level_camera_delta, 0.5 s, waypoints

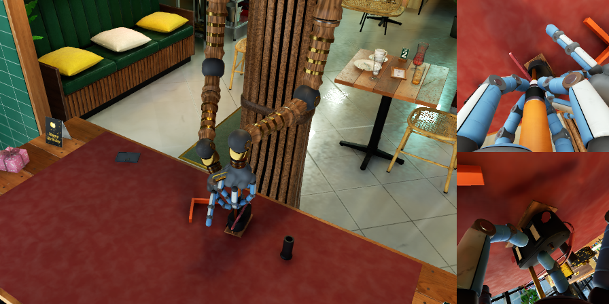R 71 1206 1270, 45 80 -39, 61 -59 -53, 30, tips 0 -24 163, 146 0 157, 0 25 163, -146 0 158. L 76 1087 1188, 2 100 0, -98 2 21, 24, tips 0 25 178, 20 -1 177, -3 -19 177, -23 -3 177. Base. Camera 1267, 2 58 81, 100 -4 0

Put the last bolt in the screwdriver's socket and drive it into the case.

R501505501501500501496i500500500m501495500r499500500 L501511502500500500485t500474485i468501477m503534476r535503477 B500500500
